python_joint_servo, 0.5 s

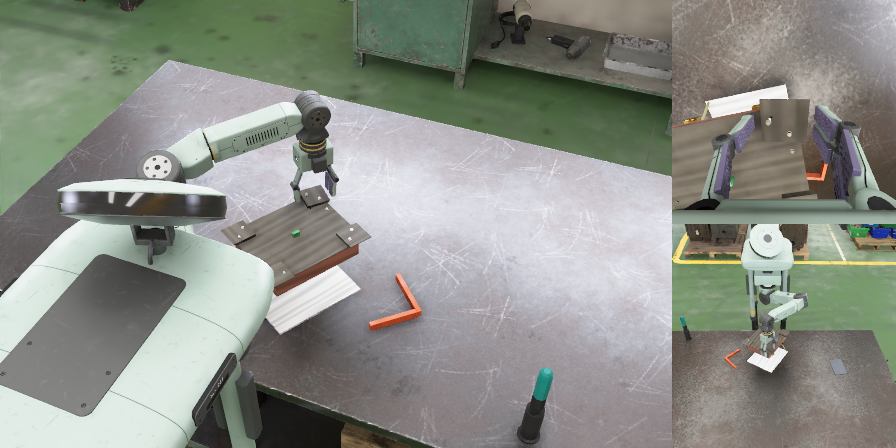R joints -48 110 83 91 72 97 -91, 757 5 207, 2 3 -100, 72 -69 0, 75. Torso joints 613. Base. Camera -530 -610 1448, 67 29 -69, 39 -92 -1
arm.servo_j([-0.843, 1.919, 1.441, 1.591, 1.257, 1.689, -1.594])
arm.gripper.move(0.075)
torso.move(0.613)
base.move(0.000, 0.000, 0.000)

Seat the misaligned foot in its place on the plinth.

arm.servo_j([-0.842, 1.919, 1.440, 1.590, 1.258, 1.690, -1.589])
arm.gripper.move(0.045)
